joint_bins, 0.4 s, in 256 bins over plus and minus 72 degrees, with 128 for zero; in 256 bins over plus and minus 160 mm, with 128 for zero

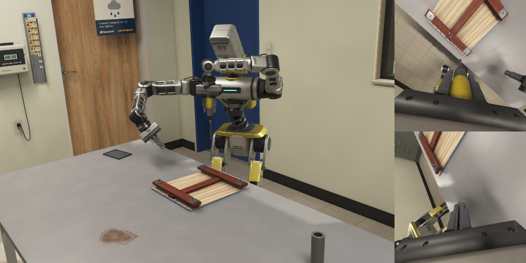R joints 94 76 -113 98 -46 62 -28, 402 -284 858, 0 67 -74, 52 -63 -58, 2. L joints 124 11 -103 80 -57 91 66, 432 1 1074, 1 0 -100, 0 -100 0, 34. Torso joints 353. Base. Camera 2179 682 1529, -88 -38 -29, -38 92 -5

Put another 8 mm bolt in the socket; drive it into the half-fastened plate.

113 115 139 132 144 111 95 0 127 128 127 130 127 126 129 0 135 128 128 128
